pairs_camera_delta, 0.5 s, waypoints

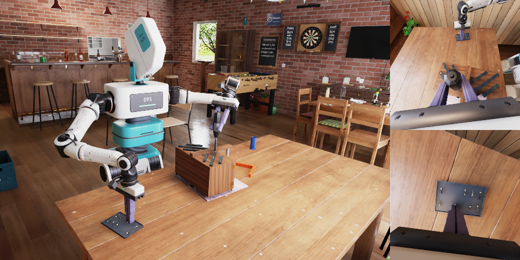R -265 365 1099, -4 96 29, -79 -21 58, 2. L 104 -9 1335, -36 91 -21, -83 -20 53, 34. Base. Camera 1457, 4 -95 -30

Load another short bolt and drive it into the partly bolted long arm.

R: position x=+1 y=-11 z=-2 rotation rx=-0.1 ry=+0.0 rz=-0.1 grip=-2 | L: position x=+0 y=+1 z=+0 rotation rx=+0.0 ry=+0.3 rz=-0.1 grip=-10 | base forward=+0 left=+0 turn_left=+0.0
